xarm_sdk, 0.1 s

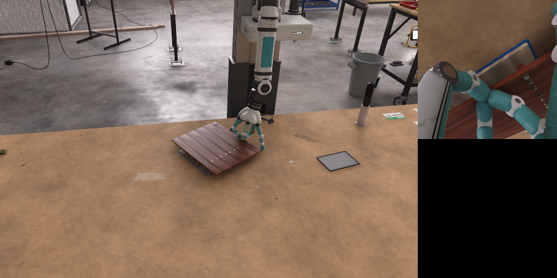R 547 -215 33, 21 -34 -92, 47 -78 40, 1, tips 0 -9 130, 98 -32 140, 7 4 130, -7 5 130, -98 -32 140. Base. Camera 1742 -530 864, -82 11 -56, 14 99 0
arm.set_servo_cartesian([546.6, -215.5, 32.8, 156.2, 0.0, 31.1])
arm.set_gripper_position(5)
arm.move_thumb(0.0, -8.7, 130.5)
arm.move_index(98.3, -32.1, 140.1)
arm.move_middle(6.7, 4.4, 129.8)
arm.move_ring(-7.2, 4.8, 129.8)
arm.move_little(-98.4, -32.4, 140.4)
base.move(0.0, 0.0, 0.0)

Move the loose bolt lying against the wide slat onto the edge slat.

arm.set_servo_cartesian([548.9, -219.0, 31.2, 156.1, -0.1, 31.1])
arm.set_gripper_position(16)
arm.move_thumb(0.0, -9.3, 130.5)
arm.move_index(99.6, -32.1, 138.9)
arm.move_middle(6.8, 5.9, 130.3)
arm.move_ring(-8.2, 6.8, 129.8)
arm.move_little(-99.8, -33.2, 139.1)
